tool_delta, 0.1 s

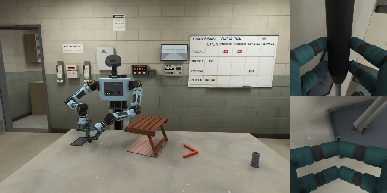R -522 569 1400, 0 100 0, -38 0 -92, 0, tips 19 -4 109, 19 5 108, -19 6 109, -19 -6 109. L -437 551 1264, -73 58 -37, -52 -81 -26, 23, tips 19 20 131, 19 -19 130, -19 -19 130, -19 19 130. Base. Camera 625, 0 18 98, 100 0 0

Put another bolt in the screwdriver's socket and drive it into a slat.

R498494499500500523500t500502499i500497498m500496497r500504497 L496499501500500500485t500477490i500535480m500537477r500462475 B500500500
